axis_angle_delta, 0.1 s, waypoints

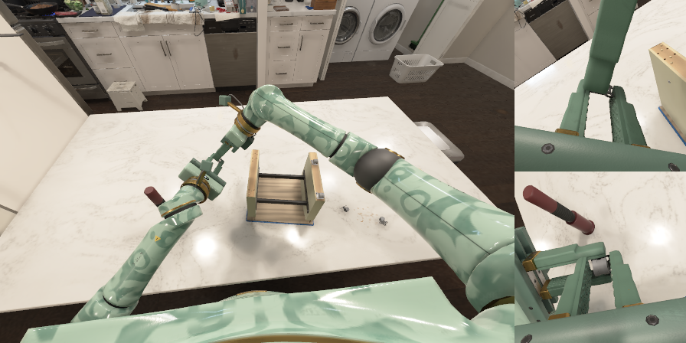R 508 67 270, -3 66 -75, 91 -29 -30, 21. L 500 79 249, 92 -29 -28, -40 -70 -59, 22. Base. Camera 117 -8 679, 60 -6 -79, -11 -99 0

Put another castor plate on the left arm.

right position: 0.0 -0.1 0.1; rotation: -0.70 -0.71 -0.07 0.4; gripper: 0.0
left position: 0.1 0.1 0.1; rotation: 0.01 0.85 -0.53 0.7; gripper: 0.0
